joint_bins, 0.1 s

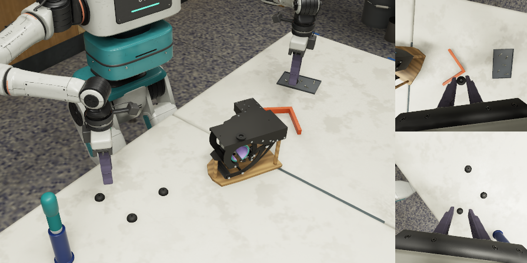R joints 81 67 -87 110 -95 86 -17, 419 -331 94, 0 0 -100, 87 -50 0, 44. L joints 64 57 -52 97 78 -107 63, 468 352 146, -1 0 -100, -50 87 1, 28. Torso joints 329. Base. Camera 1258 -737 971, -59 51 -63, 64 77 2

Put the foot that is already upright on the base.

124 132 126 127 125 122 124 87 140 118 117 122 131 128 135 50 127 128 128 128
